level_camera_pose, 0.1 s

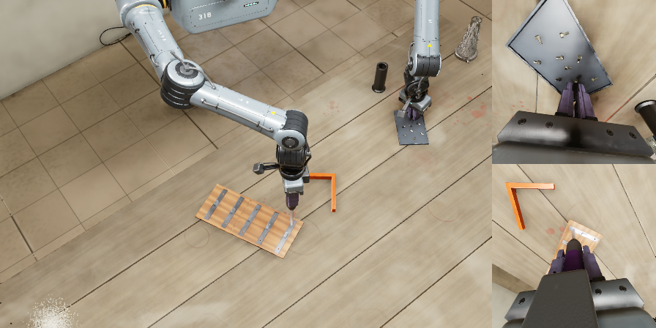R 33 1385 868, 0 100 0, 11 0 -99, 34. L 465 1543 1275, 15 98 15, -68 0 73, 10. Base. Camera 1563, -6 81 58, 100 7 0
R508846467500600500511500401034 L616886569515598515432500573010 B500500500

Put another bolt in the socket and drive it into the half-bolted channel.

R509846467500600500511500401000
